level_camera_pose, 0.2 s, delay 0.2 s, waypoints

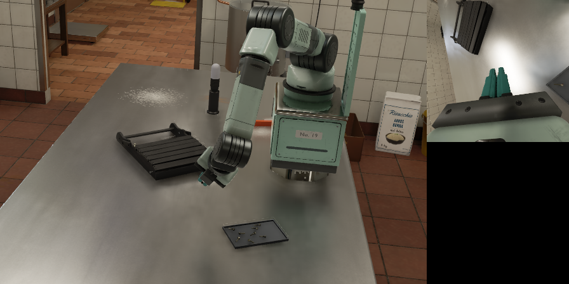R 25 759 1395, -25 71 66, 80 53 -27, 6. Camera 874, 3 42 91, 100 -6 0
R506690599475571566580553473006

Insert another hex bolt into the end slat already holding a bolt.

R488687612490579560539559429005
